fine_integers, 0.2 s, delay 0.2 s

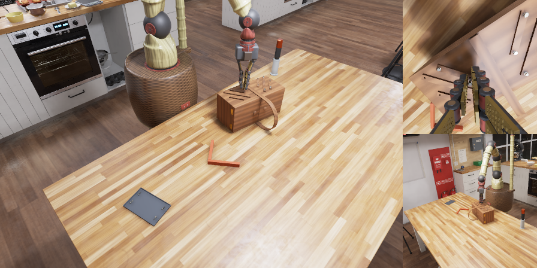R 451 152 953, 6 -7 -100, 67 74 -1, 6. Base. Camera 1090 -684 1587, -55 49 -67, 68 73 -2
45075,15195,95306,10941,28587,-624,574,0,0,0

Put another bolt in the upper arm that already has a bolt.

45048,15273,94745,10944,28589,-628,7,-1,2,0
